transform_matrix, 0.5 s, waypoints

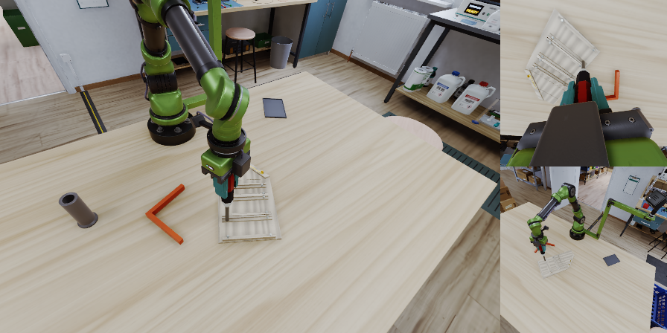R 443 -38 171, 0 0 -100, 34 -94 0, 28. Camera 703 -203 584, -50 44 -74, 59 80 8
matrix: 0.942 0.337 0.001 0.443 0.337 -0.942 0.003 -0.038 0.002 -0.003 -1.000 0.171; gripper: 0.028

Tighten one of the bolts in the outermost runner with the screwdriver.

matrix: 0.942 0.336 0.001 0.443 0.336 -0.942 0.008 -0.040 0.004 -0.007 -1.000 0.173; gripper: 0.000
